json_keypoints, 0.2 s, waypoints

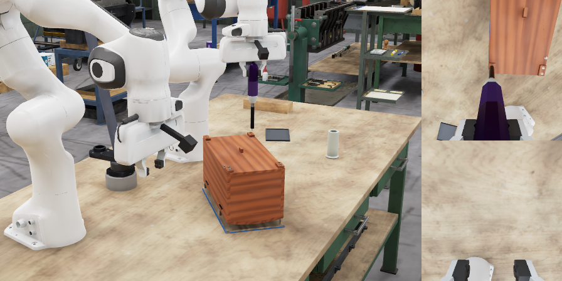R 440 -460 299, 0 0 -100, -4 -100 0, 43. L 378 178 375, 4 -4 -100, -72 -69 0, 28. Camera 1131 -1455 757, -46 83 -32, 88 48 -1
{"right": {"points": [440.3, -459.8, 419.3, 441.5, -428.4, 299.3, 438.8, -490.9, 299.2]}, "left": {"points": [372.9, 183.0, 494.8, 360.3, 161.8, 374.9, 394.8, 194.7, 375.0]}}

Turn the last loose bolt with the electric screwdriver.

{"right": {"points": [439.8, -459.4, 419.3, 441.1, -428.1, 299.3, 439.4, -490.6, 299.2]}, "left": {"points": [371.3, 183.7, 494.3, 370.4, 171.2, 374.5, 384.9, 185.0, 374.6]}}
